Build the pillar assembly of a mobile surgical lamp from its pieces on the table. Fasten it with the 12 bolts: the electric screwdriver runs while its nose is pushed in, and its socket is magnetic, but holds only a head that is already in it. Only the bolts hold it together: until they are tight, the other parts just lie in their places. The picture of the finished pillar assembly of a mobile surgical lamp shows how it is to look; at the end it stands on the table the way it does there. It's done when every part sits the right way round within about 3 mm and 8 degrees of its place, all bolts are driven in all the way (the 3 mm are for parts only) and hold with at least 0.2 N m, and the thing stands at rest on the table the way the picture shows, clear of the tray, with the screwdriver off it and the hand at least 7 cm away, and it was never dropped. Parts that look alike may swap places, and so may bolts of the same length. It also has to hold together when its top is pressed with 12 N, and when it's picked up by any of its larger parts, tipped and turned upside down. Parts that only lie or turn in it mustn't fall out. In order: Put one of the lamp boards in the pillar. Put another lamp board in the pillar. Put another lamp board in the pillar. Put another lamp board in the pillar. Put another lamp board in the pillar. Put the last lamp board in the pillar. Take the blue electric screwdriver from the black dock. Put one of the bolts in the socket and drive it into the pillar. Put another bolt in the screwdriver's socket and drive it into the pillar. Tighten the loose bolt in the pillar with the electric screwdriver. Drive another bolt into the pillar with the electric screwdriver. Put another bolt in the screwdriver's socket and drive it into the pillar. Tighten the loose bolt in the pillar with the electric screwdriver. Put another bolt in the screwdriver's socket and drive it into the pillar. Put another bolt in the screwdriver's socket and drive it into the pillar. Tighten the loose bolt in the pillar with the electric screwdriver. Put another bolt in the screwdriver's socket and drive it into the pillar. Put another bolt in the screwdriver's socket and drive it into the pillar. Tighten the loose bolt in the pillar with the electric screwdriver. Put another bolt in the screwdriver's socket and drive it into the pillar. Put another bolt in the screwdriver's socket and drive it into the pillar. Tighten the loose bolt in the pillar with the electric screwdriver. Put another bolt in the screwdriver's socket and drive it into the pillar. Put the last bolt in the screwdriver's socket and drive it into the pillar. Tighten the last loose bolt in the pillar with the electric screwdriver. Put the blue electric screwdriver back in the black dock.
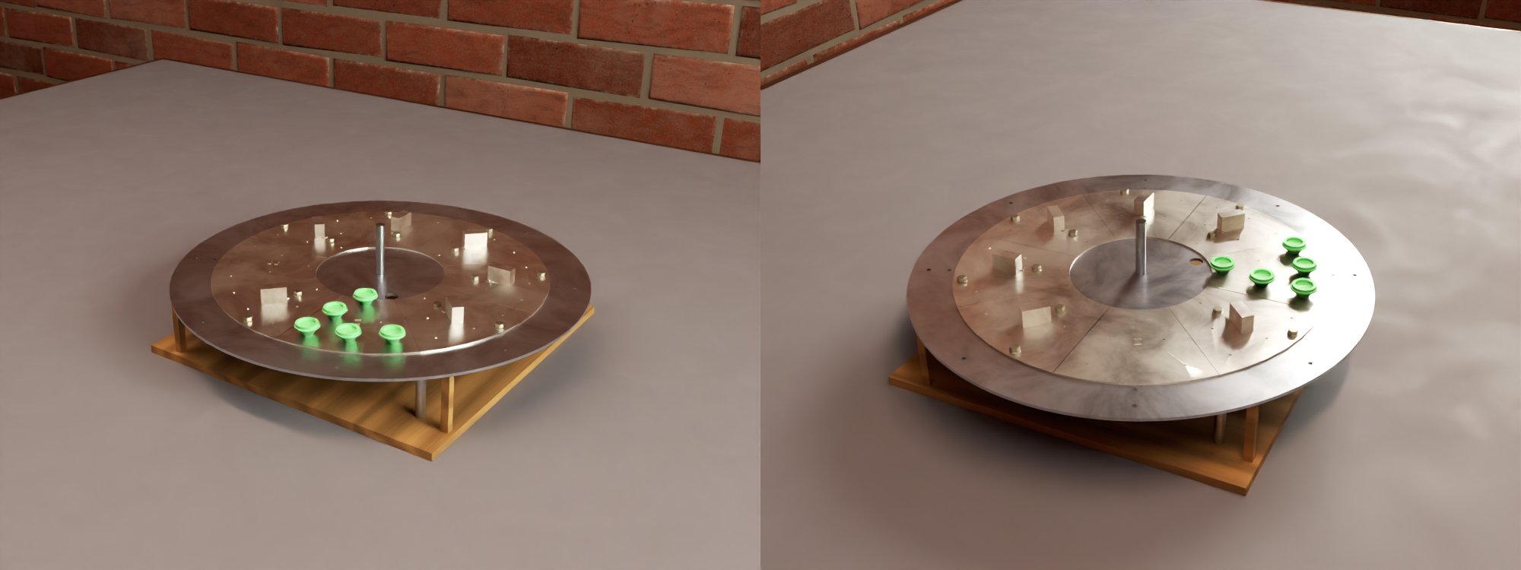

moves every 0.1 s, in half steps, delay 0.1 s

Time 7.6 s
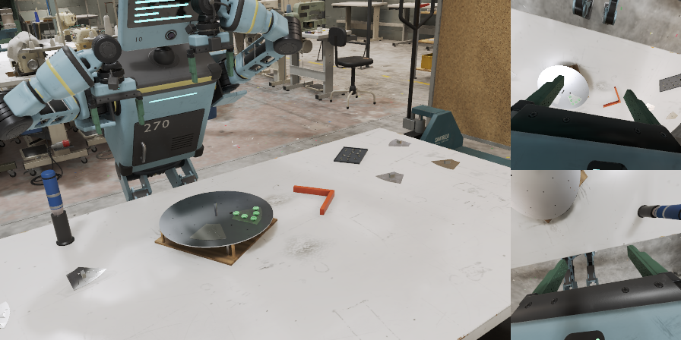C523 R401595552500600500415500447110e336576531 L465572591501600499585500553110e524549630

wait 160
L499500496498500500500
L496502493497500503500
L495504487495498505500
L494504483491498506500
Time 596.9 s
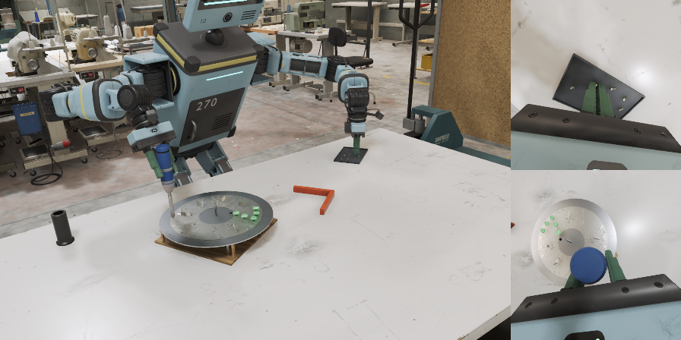C523 R436619520534587463426500433034e351581577 L587663650500600500489500401004e581596726

hold
hold
hold
hold
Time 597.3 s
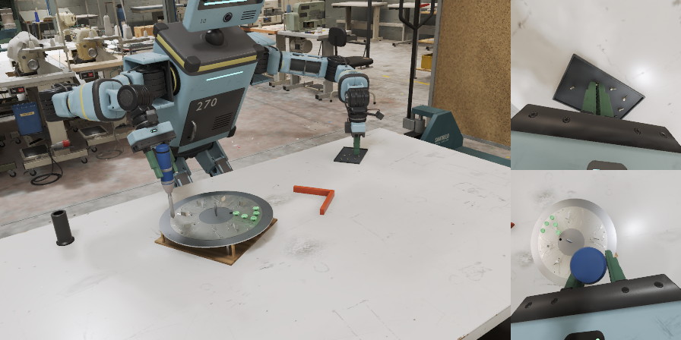C523 R436619520534587463426500433034e351581577 L588663650500600500489500401003e581596726

hold
hold
hold
hold
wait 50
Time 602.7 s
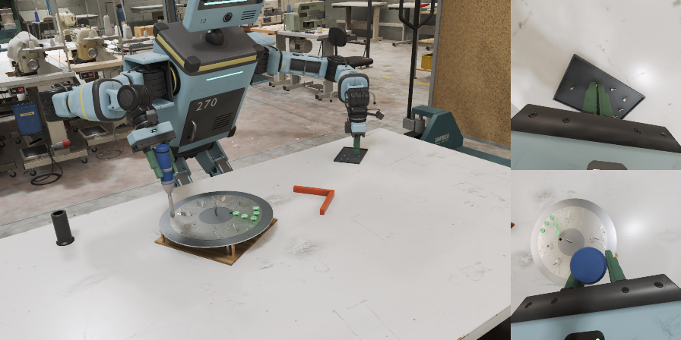C523 R436619520534587463426500433034e351581577 L588663650500600500489500401002e581596726

hold
hold
hold
hold
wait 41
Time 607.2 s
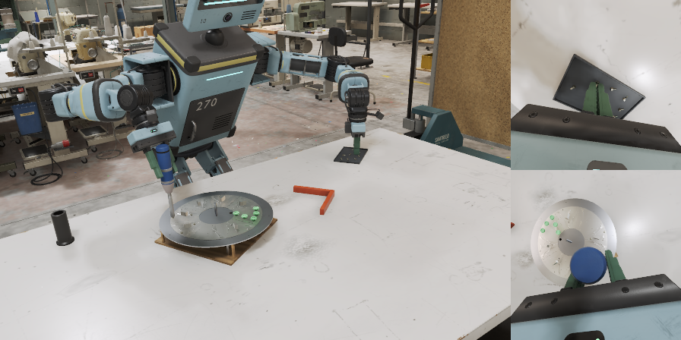C523 R436619520534587463426500433034e351581577 L588663650500600500489500401002e581596726

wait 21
R500492500 L502496500
R500482500 L500486500
R502462500 L496470499498506500500
R502444500 L491456498498514502500
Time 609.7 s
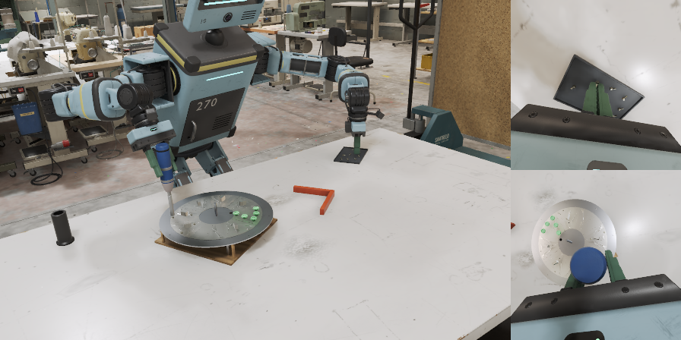C523 R436617520534587463426500433034e351581577 L588662650500600500489500401002e581596726

R510434510 L482452494495532505500
R528434527 L471460490491556506500
R549446545 L464470487489570506500
R566464557e539484473 L462480486487574507500
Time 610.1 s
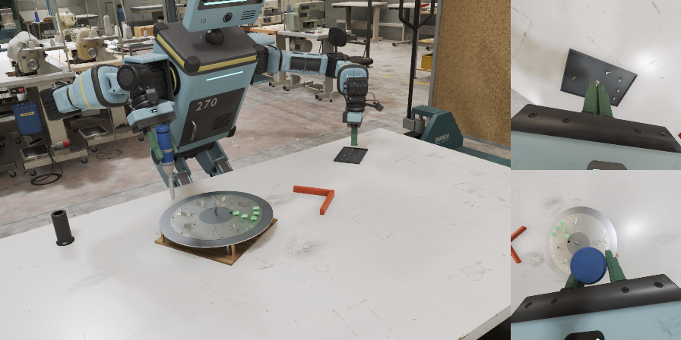C523 R439604522534587463426500433034e354579574 L584653649497600496464495407002e581593728

R573476564 L460486486485576505500
R576480567e553482470 L461488488482576504500
R574482568 L459488491480576504500
R576478565e565476471 L461484488480574502500
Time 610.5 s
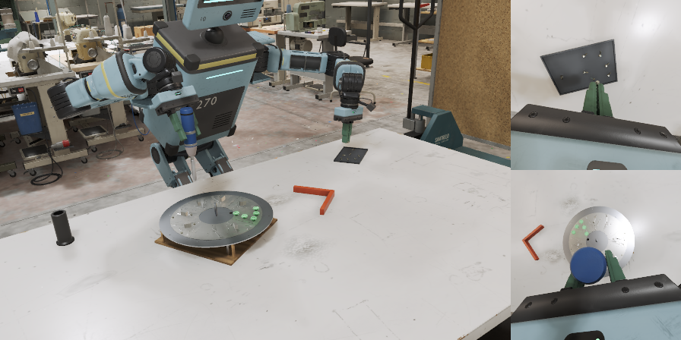C523 R454598535533587463426500433034e364576567 L575649646489599490420485441002e581592729

R575482563 L458488487478574501500e503510505
R578482565e578472475 L457484483474574502500
R578486565 L453488480470570503500e505520505
R579472562e585460485 L452476468462568502500
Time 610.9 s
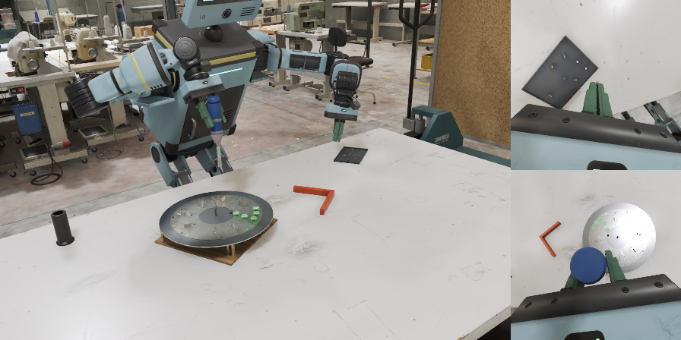C523 R471595550533587463426500433034e380572561 L566647643480596482402479497002e580592730

R575486563 L441488466461566507500e506528499
R573470562e588462499 L442472451451560509500
R573478564 L438472440446552514500
R578474565 L435464426439544520500
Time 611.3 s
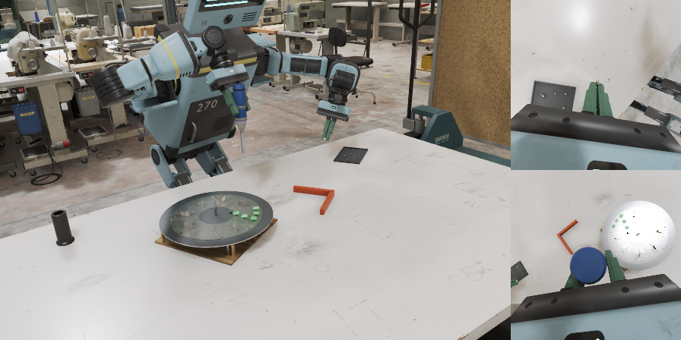C523 R488591563533587463426500433034e400565558 L554642635464587467414483549002e581597730

R580482566 L438464423439530528500
R578480567 L444458422438520536500
R576478565e590466529 L456458430447510536500
R575478563 L469462441459502536500
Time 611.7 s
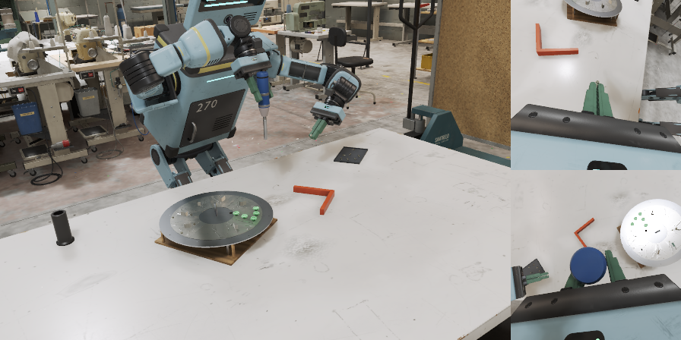C523 R505586578533587463426500433034e422558562 L541633618438557445432497573002e578607725

R573480562 L480470457470500529500
R569486561 L488480474482500520500
R561488554 L493486485490500510500
R553494544
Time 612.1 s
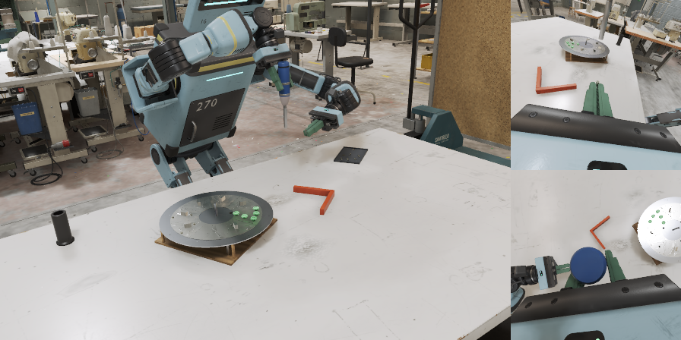C523 R521582591533587463426500433034e440553570 L536626608428528436433500575002e574617721

R545502537
R543512536
R538516535
R534516532
